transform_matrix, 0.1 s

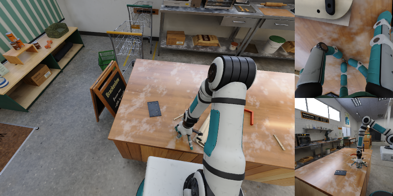R 427 3 1, 0 0 -100, -23 97 0, 22, tips 0 -19 133, 109 -35 133, 12 16 133, -11 15 133, -113 -37 129. Base. Camera 17 198 900, 61 9 -78, 15 -99 0
matrix: -0.972 -0.234 0.002 0.427 -0.234 0.972 -0.002 0.003 -0.002 -0.002 -1.000 0.001; gripper: 0.022; thumb: 0.000 -0.019 0.133; index: 0.109 -0.035 0.133; middle: 0.012 0.016 0.133; ring: -0.011 0.015 0.133; little: -0.113 -0.037 0.129
base: 0.000 0.000 0.000

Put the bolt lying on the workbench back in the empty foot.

matrix: -0.972 -0.235 0.003 0.427 -0.235 0.972 -0.002 0.004 -0.002 -0.002 -1.000 -0.002; gripper: 0.021; thumb: 0.000 -0.018 0.133; index: 0.113 -0.037 0.128; middle: 0.011 0.015 0.133
